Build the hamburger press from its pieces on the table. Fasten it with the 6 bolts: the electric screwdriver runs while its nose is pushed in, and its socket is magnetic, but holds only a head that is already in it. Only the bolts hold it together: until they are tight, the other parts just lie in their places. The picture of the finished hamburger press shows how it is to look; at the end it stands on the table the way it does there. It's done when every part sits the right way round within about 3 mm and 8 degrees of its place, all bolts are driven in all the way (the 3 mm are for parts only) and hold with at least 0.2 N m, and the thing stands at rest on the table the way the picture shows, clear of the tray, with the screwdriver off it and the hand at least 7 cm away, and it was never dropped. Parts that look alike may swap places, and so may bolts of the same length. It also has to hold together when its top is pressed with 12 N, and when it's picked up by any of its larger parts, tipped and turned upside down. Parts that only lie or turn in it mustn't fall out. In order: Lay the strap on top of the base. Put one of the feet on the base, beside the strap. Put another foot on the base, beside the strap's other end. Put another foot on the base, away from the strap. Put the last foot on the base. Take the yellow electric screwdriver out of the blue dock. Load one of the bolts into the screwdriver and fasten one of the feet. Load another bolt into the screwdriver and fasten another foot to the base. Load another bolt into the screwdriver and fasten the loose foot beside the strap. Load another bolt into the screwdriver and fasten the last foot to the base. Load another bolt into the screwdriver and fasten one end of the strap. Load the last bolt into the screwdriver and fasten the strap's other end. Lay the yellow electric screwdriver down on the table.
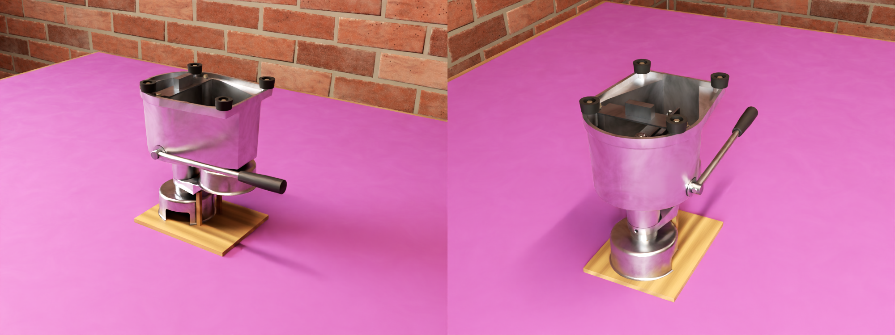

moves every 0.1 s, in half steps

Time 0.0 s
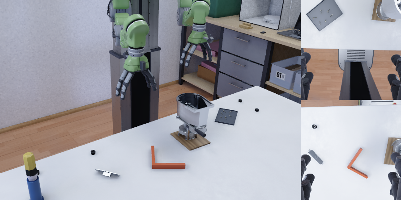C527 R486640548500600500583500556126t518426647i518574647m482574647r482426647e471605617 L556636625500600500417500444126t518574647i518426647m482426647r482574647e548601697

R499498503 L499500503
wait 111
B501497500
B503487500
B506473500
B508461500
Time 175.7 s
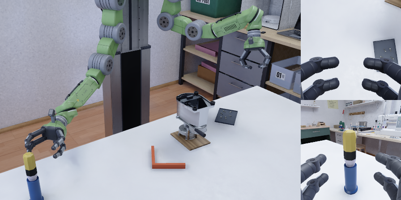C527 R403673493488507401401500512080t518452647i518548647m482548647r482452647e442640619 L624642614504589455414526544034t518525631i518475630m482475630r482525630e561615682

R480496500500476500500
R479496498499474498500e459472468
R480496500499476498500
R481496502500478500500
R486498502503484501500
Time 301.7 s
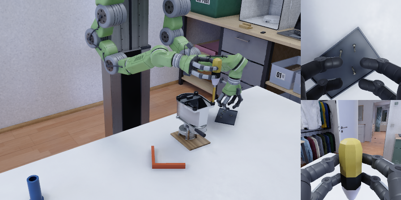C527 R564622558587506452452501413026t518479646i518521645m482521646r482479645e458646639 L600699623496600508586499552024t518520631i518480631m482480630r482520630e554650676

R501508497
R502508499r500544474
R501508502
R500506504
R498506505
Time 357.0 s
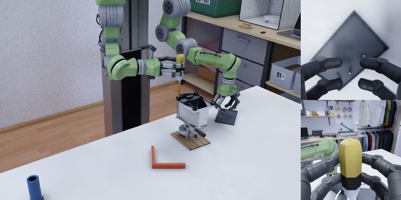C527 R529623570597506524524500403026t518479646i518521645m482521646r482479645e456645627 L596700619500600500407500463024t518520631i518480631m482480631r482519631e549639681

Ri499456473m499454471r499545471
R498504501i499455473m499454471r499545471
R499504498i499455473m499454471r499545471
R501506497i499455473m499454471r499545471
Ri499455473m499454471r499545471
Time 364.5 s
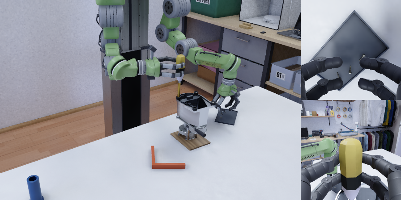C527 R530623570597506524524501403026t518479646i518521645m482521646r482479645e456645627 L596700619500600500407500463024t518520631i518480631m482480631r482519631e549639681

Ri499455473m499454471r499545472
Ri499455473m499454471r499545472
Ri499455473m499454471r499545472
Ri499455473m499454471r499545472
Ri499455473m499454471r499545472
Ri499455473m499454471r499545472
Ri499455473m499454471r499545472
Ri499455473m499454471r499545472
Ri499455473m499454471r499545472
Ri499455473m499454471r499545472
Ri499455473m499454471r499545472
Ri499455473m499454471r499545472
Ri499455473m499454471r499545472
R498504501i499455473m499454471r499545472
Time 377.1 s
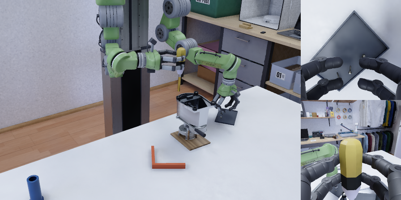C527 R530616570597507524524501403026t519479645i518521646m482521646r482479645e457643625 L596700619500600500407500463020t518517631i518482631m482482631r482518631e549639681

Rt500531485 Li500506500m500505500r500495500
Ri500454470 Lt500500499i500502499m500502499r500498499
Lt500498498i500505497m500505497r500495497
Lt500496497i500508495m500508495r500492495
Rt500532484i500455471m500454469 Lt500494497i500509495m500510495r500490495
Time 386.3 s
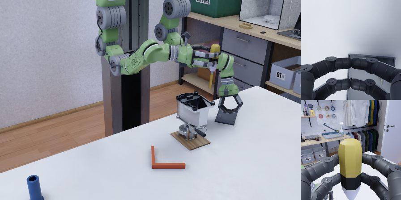C527 R565610566599510503503502400026t519479646i518521645m482521646r482478646e466641621 L601695602518592466412530536000t518506629i518495629m482493630r482507630e545648686

R595506520497540499500 L511474462485554472500
R591508524497540497500 L511476462485554472500
R578510526498536496500 L510476465483554473500
R562512524500530496500 L508476465482554471500
R542512520498522496500 L505478467481552469500
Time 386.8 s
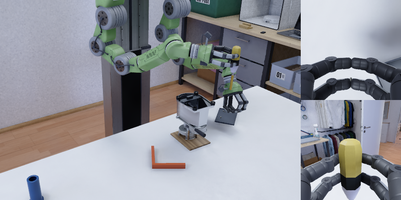C527 R586614570596508474474501404026t519479646i518521645m482521646r482478646e471643630 L603689591518581444448556565000t518506629i518495629m482493630r482507630e545651686

R524510518498514496500 L503478468481550469500
R510504511 L502478471481550469500
R500500504 L501476473478550466500
L496478478477548464500
L495478480477546464500
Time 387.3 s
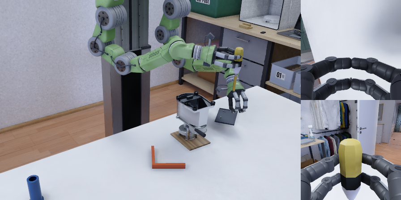C527 R588615572595506470469501405026t519479646i518521645m482521646r482478646e471643632 L603683583510565424498576565000t518506629i518495629m482493630r482507630e546655688

L494478483474544463500
L492480484473542462500
L489480485473542460500
L488478488473540460500
L486478489473538460500
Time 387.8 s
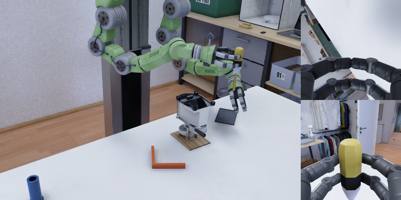C527 R588615572595507470470501405026t519479646i518521645m482521646r482478646e471643632 L601678579498543410546580537000t518506629i518495629m482493630r482507630e547660688

L484478490472536458500
L482478489471536456500
L479478488471536456500
L479480488471534456500
Rt500533482 L480480490471534456500
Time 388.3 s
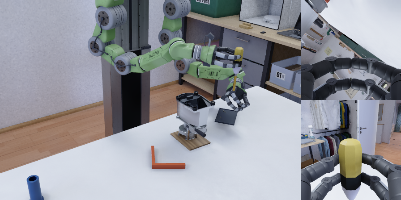C527 R588615572595507470469501405026t519479646i518521645m482521646r482478646e471643632 L596672576481523405580559498000t518506629i518495629m482493630r482507630e550663686

L480480490469534457500
L479480488469534457500
L477480489468532455500
L478478490469530457500
L481480493472528462500
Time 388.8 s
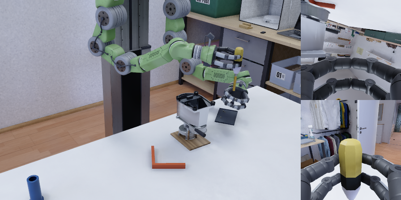C527 R588615572595507470469501405026t519479646i518521645m482521646r482478646e471643632 L590667573459508409590519462000t518506629i518495629m482493630r482507630e557663681

L484482494476524467500
L489486496483516477500
L492488497489510485500
hold
hold
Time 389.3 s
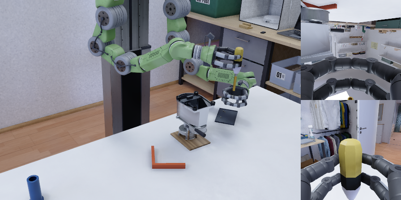C527 R588615572595506470469501405026t519479646i518521645m482521646r482478646e471643632 L588664572451505413587501451000t518506629i518495629m482493630r482507630e561661677

L496498502500500500500
hold
hold
hold
Rr500546470
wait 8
R498498501500496500500 L498498501500504500500
R496498500500490500500 L498498501499510498500
R495498498500484500500m500455472 L500498500499516498500
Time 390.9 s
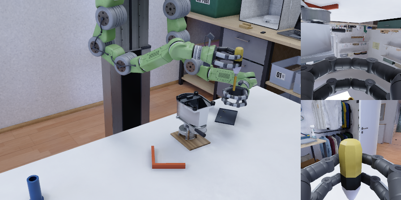C527 R588615572596507473473501404026t519479646i518521645m482521646r482478646e471643631 L588664572448505415585500448000t518506629i518495629m482494630r482507630e563660675

R496498495500480500500 L500498500500520500500
R497498497500480500500 L500498500500520500500
R496496500499484498500 L498498501500516500500
hold
hold
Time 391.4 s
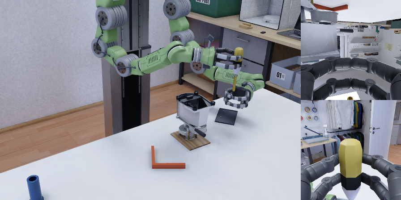C527 R588615571599506486486501401026t519479646i518521645m482521646r482479646e473644627 L588665572437505423577501437000t518506629i518495629m482494630r482507630e570656670

hold
hold
hold
hold
hold
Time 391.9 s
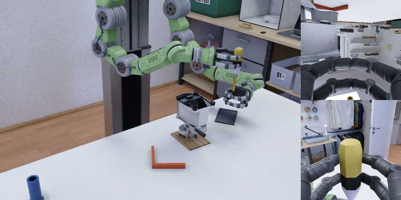C527 R588615571599506486486501401026t519479646i518521645m482521646r482479646e473644627 L588664572437505423577501437000t518506629i518495629m482494630r482507630e570656670

hold
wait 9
Ri500456475
hold
hold
R497504499500498500500i500456474
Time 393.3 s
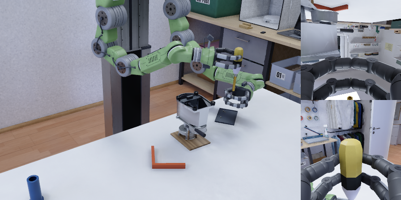C527 R588615571599506486486501401026t519479646i518521646m482521646r482479645e473644627 L588664572437505423577501437000t518506629i518495629m482494630r482507630e569656670

R497514499500496500500
R496518500500496500500
R496514502500496500500
R496508502
R498506501
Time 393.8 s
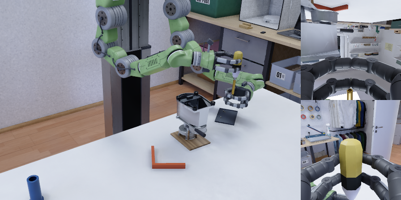C527 R588619571599507489489501401026t519479645i518521645m482521646r482479645e473645626 L588664572437505423577501437000t518506629i518495629m482494630r482507630e569656670

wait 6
Rm500454472
hold
hold
R496498502
R497502503
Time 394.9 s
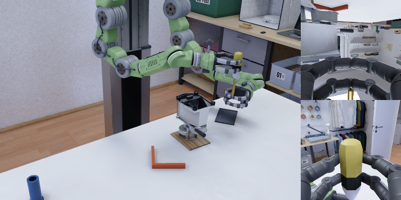C527 R588620571599507489489501401026t519479645i518521646m482521646r482479645e473645626 L588664572437505423577500437000t518506629i518495629m482494630r482507630e569656670

R497506503
R499506503m500454471
R498504501
R497504499
R499502498
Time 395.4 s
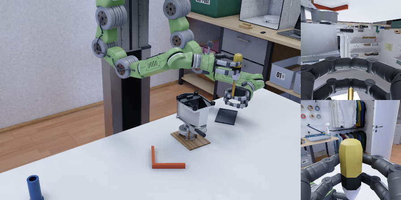C527 R588622571599507489489501401026t518479645i518521646m482521646r482479645e472646627 L588665572437505423577501437000t518506629i518495629m482493630r482507630e569656670

R501500502
R500498504
R496498506
R496498506r500545471
R495498504
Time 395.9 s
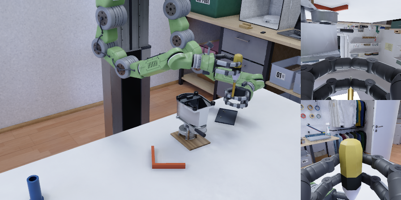C527 R588622571599507489489501401026t518479645i518521646m482521646r482479645e472646627 L588665572437505423577501437000t518506629i518495629m482493630r482507630e569656670

R495498504
R495498503
R494498501
R493498499
R495498498
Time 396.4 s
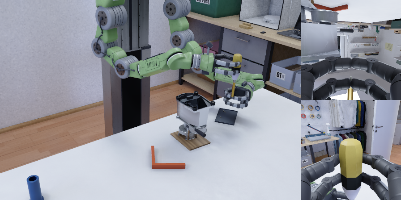C527 R587622571599506489489500401026t518479645i518521645m482521646r482479645e472646627 L588664572437505423577500437000t518506629i518495629m482493630r482507630e569656670

R499498498
R499498498t500532483
R500498500
R501498502
hold
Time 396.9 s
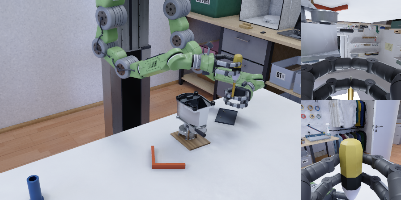C527 R588622571599507489489501401026t519479645i518521646m482521646r482479645e472646627 L588665572437505423577501437000t518506629i518495629m482493630r482507630e569656670

R500496504
R497498503
R496498502499496498500
R496500500500482500500
R497498499500478500500
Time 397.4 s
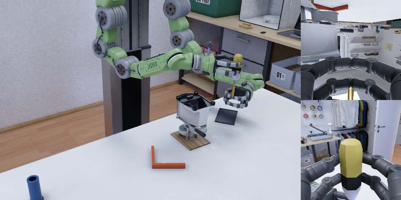C527 R588622571600507494494501400026t518479645i518521646m482521646r482479645e473646625 L588665572437505423577501437000t518506629i518495629m482493630r482507630e570656670

R498500501500508500500
R498500505502542499500e473496550
R495496509500532500500i500455473 Le505494496
R494494507499496498500
R496502500499482498500
